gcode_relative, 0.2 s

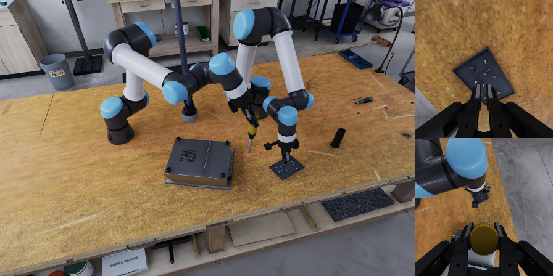R 520 174 358, 10 47 -88, 98 -20 1, 36. L 527 363 74, 3 14 -99, -96 27 1, 9. Camera 1235 -185 999, -71 17 -69, 25 97 -2

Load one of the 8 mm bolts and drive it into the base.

T1 G91 G1 X0.0 Y-0.1 Z0.0 A0.0 B0.0 C0.0 S26.2
T2 G91 G1 X-6.6 Y-15.1 Z-8.8 A2.7 B-0.8 C8.3 S9.5
